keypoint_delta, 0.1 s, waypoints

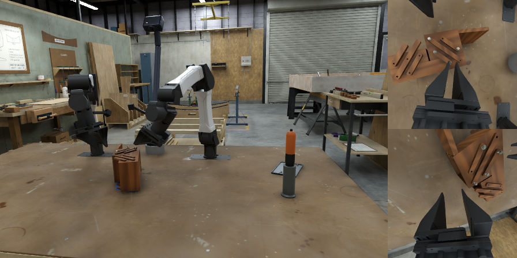R -366 271 1010, 21 97 -8, 96 -22 -17, 40. L -234 268 1039, -57 81 16, 26 -1 97, 14. Camera 419, -1 21 98, 100 3 0

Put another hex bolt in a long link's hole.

R499500500502501500502499500 L503495498503501507501503499
